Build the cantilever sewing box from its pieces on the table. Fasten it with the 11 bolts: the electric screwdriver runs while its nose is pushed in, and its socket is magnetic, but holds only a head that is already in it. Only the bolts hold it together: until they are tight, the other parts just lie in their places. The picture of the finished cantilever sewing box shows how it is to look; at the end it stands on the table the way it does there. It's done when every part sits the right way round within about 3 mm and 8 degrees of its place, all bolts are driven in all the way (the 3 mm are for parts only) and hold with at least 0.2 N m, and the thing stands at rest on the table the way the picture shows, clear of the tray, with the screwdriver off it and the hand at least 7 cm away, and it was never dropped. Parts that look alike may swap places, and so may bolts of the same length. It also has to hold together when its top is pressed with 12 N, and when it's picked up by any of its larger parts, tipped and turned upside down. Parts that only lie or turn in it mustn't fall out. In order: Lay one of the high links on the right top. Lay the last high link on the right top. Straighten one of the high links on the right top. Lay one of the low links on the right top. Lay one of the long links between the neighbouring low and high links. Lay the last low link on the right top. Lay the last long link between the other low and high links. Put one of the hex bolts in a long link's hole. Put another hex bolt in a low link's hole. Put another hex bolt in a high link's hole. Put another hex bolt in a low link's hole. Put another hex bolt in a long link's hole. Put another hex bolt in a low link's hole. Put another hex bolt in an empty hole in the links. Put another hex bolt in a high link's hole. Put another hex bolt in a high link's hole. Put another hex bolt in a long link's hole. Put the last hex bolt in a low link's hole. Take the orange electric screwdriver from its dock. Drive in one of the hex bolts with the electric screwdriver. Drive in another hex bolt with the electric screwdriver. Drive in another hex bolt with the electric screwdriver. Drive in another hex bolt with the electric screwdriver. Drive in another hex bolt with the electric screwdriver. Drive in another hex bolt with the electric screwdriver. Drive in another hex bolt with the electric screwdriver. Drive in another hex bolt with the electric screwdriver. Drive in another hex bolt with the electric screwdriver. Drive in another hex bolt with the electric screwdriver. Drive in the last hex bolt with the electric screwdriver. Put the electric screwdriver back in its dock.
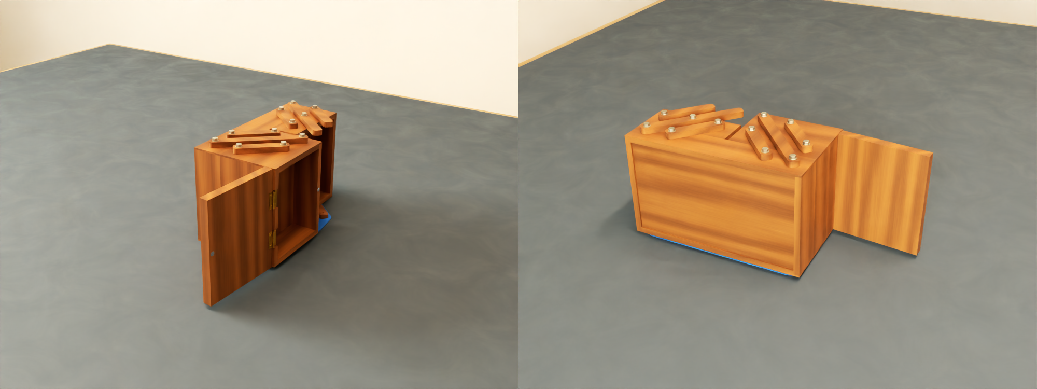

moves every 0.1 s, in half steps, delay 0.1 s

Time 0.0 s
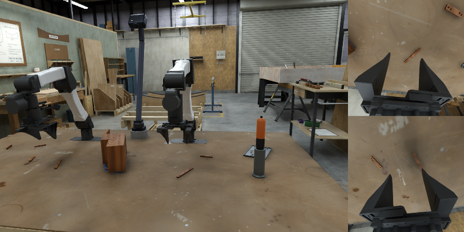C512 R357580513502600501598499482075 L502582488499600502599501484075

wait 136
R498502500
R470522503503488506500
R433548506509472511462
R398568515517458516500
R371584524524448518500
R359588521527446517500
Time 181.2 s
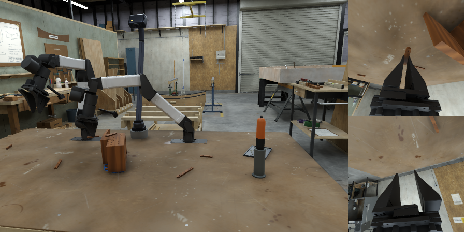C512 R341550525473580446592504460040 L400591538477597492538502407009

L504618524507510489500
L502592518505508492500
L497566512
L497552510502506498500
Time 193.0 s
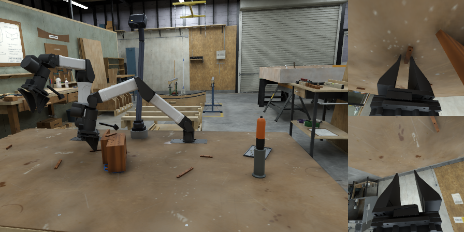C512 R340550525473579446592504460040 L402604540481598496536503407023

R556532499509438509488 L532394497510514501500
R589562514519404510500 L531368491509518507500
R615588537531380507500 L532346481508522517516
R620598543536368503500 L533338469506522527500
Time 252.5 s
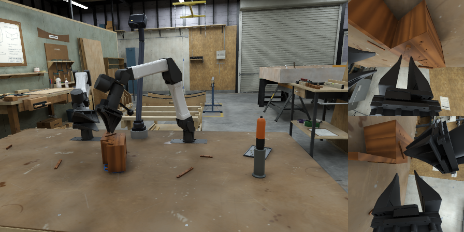C512 R414566520545531416523405478040 L432574510472590466576500435020

L569456510497532486500
L597466515496542480500
L625476520496552476540
L652502530499560468540
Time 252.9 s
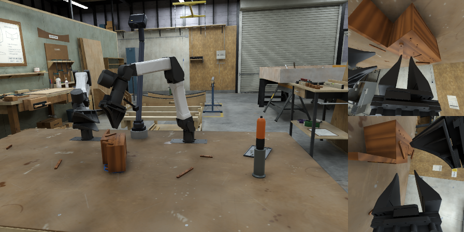C512 R414566520545531416523405478040 L443570510473591468566493425044

L665524537504568460540
L667538542506576456520
L665544541508580457500
L661546541512584459500
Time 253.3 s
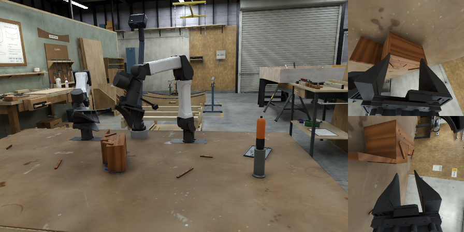C512 R414566520545531416523405478040 L465576515484596476540484410075

L657544543513584463500
L655542541517580467500
L655540543521576472500
L651540544524568476500
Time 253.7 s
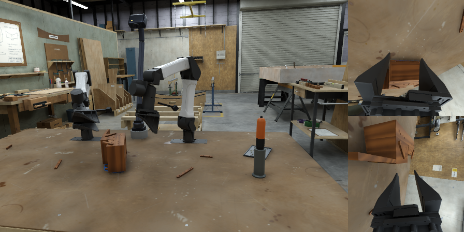C512 R414566520545531416523405478040 L484581519492598484513486402075

L647540544526558480500
L642538545527544486500
L638536545527528490500
L633532542525510494500
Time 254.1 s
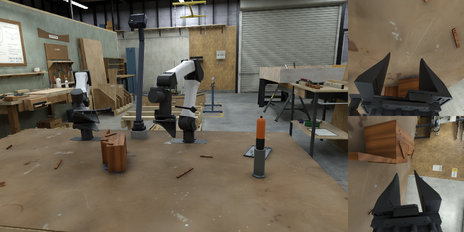C512 R414566520545531416523405478040 L505587524499600495497495400075

L625530540522494498500
L613530541524482502500
L597528537522478504500
L572524527516480505500
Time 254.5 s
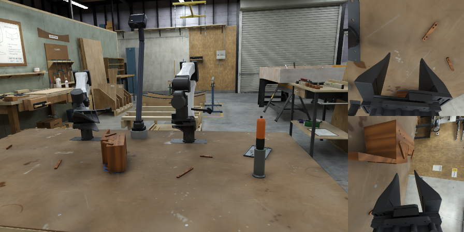C512 R414566520545531416523405478040 L523590528501600504509504401075

L550522519512484505500
L533520513508490505500
L521518510506492505500
hold
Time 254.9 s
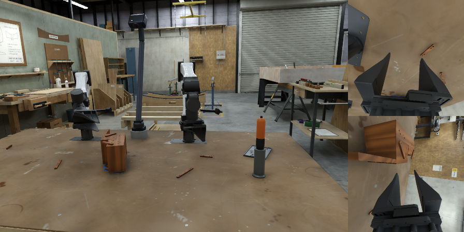C512 R414566520545531416523405478040 L531592531499600508519508402075

L508514503504498504500
hold
hold
hold
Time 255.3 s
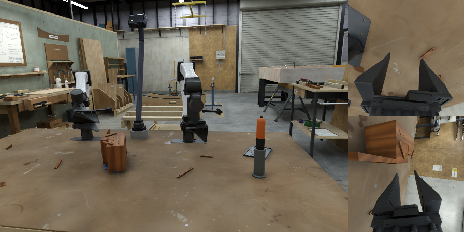C512 R414566520545531416523405478040 L532592531499600509521509403075

L498508502
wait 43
L496516476496522504500
L496530437490552503460
L493540403486576501460
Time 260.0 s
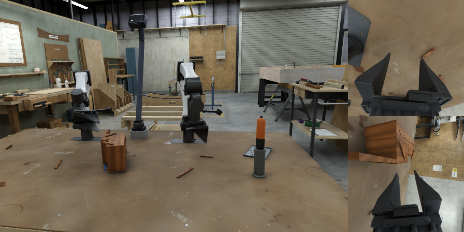C512 R414566520545531416523405478040 L532593529499600508516508402071

L493542381484588501460
L491542381484584499477
L492538393486570499500
L493538421490554499500
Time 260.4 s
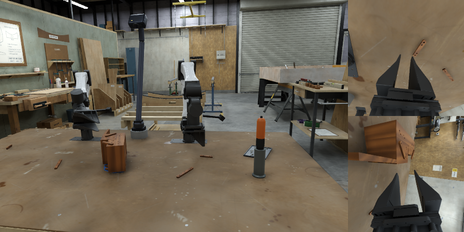C512 R414566520545531416523405478040 L531598518499600505486505401026

L496542451496538498500
L498542476500526498500
L501540494504518498500
L501538508
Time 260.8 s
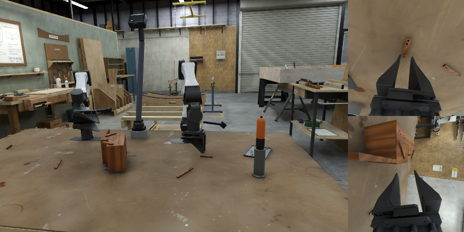C512 R414566520545531416523405478040 L530603511500600503471503404026

L503532512508510497500
L503524510506506497500
L501522506506506497500
L501520506
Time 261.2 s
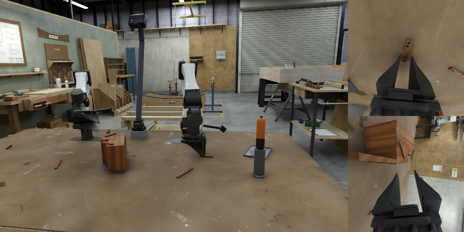C512 R414566520545531416523405478040 L530606513500600506468506405026

L501518506506504499500
L501516506506504499500
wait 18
L501514506
L502506502502502498500
L502496498498500500474
L502492498
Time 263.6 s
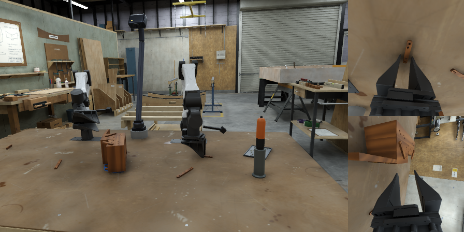C512 R414566520545531416524405478040 L530607513500600507468507405026

L502492496496500500500
hold
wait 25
R520480498501492490500 L500490496
R556438499500476474500 L503486494492500499500
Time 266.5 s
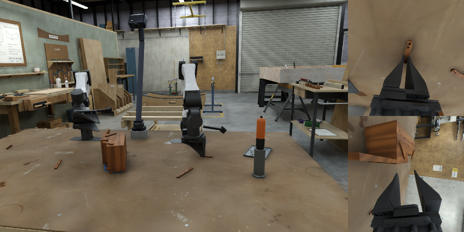C512 R414566520545531416523405478040 L530607513500600507468507405010

R592400501504458458486 L503480492490500499500
R621364499507444446500 L501476490488500499500
R631344498512434439500 L499472494490498501500
R625346500520432440500 L494468501495494506500
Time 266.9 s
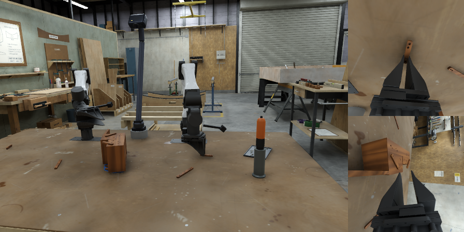C512 R425556518563525426512403477026 L530605512500600503468503405010

R617358497525432444500 L483458506495492510500
R607370494527434452500 L467444507491492513500
R601382489522438460500 L446422493476492520500
R596402485515446469500 L424400477459496528500
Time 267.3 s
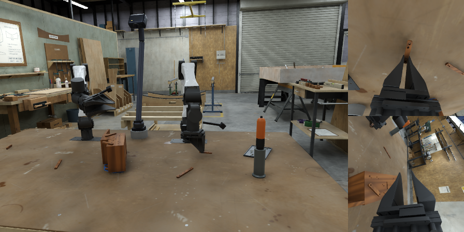C512 R440538514584514448498405470026 L528600513497600500470499405010

R588428484510454477500 L398392470448500537500
R578456487507464485500 L380392477443504547500
R563478490507472489500 L363394483443508555500
R547490494 L353394484442512563500
